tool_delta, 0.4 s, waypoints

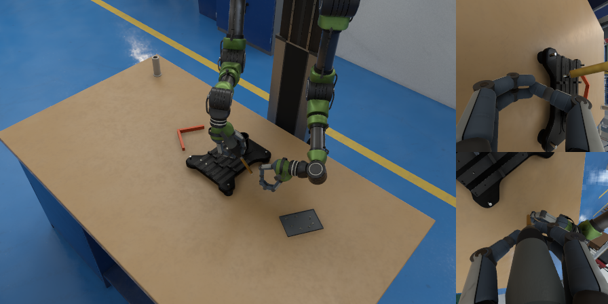R 56 1104 1093, 55 83 -7, 79 -49 36, 19, tips 0 -23 144, 12 13 146, -12 13 146. L 150 1248 1063, -71 70 2, -55 -58 60, 0, tips 0 5 129, 12 -4 130, -12 -4 131. Base. Camera 1330, 1 71 70, 100 -2 0

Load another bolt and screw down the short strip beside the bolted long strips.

R583450466537525500485t500523490i500483493m500479489 L511384462547467497509t500509500i500492500m500492499 B500500500
